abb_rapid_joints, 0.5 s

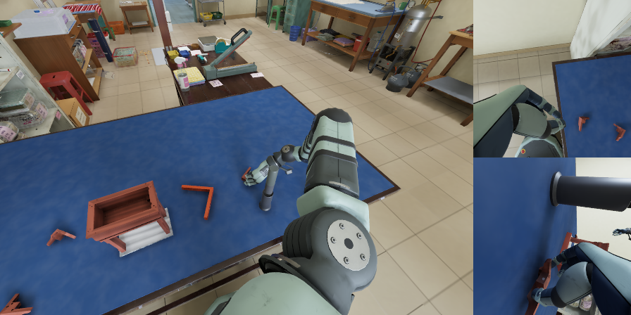R joints 107 66 -13 78 -58 -39 -152, 396 -440 780, 69 14 -71, -19 98 1, 26, tips 12 12 105, 13 66 105, 5 37 62, -8 34 55. L joints 148 37 -10 52 32 -74 42, 522 520 1134, 37 -68 -63, 3 -67 75, 0, tips 13 -32 104, 14 -47 105, 5 -37 62, -8 -34 56. Torso joints 709. Base. Head -47 48. Camera 108 -58 1441, 46 -49 -74, -73 -69 0
T_ROB_R: MoveAbsJ [106.7,65.8,-12.6,78.1,-58.0,-39.2,-151.8], vmax, fine, tool0;
T_ROB_R: g_MoveTo 26.4;
T_ROB_R: Set_thumb [12.2,12.5,104.8];
T_ROB_R: Set_index [12.6,66.2,105.3];
T_ROB_R: Set_middle [5.0,36.7,62.1];
T_ROB_R: Set_ring [-8.4,34.0,55.2];
T_ROB_L: MoveAbsJ [147.7,37.3,-9.8,51.8,31.6,-73.6,42.4], vmax, fine, tool0;
T_ROB_L: g_MoveTo 0.0;
T_ROB_L: Set_thumb [12.8,-31.9,104.5];
T_ROB_L: Set_index [13.6,-47.2,105.4];
T_ROB_L: Set_middle [5.3,-36.7,62.5];
T_ROB_L: Set_ring [-8.3,-33.7,55.7];
Set_torso [709.5];
Set_base [0.0,0.0,0.0];
Set_head [-46.6,48.0];

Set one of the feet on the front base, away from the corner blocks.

T_ROB_R: MoveAbsJ [103.8,65.9,-9.2,76.8,-57.5,-39.3,-151.5], vmax, fine, tool0;
T_ROB_R: g_MoveTo 15.9;
T_ROB_R: Set_thumb [12.2,18.4,104.7];
T_ROB_R: Set_index [12.7,56.9,105.3];
T_ROB_R: Set_middle [5.0,36.8,61.8];
T_ROB_R: Set_ring [-8.4,34.0,55.3];
T_ROB_L: MoveAbsJ [147.7,37.1,-10.0,51.8,31.6,-73.5,42.4], vmax, fine, tool0;
T_ROB_L: g_MoveTo 0.5;
T_ROB_L: Set_thumb [12.4,-31.5,103.9];
T_ROB_L: Set_index [13.3,-46.8,105.5];
T_ROB_L: Set_middle [5.2,-36.9,62.6];
T_ROB_L: Set_ring [-8.3,-33.7,55.8];
Set_head [-46.5,48.0];
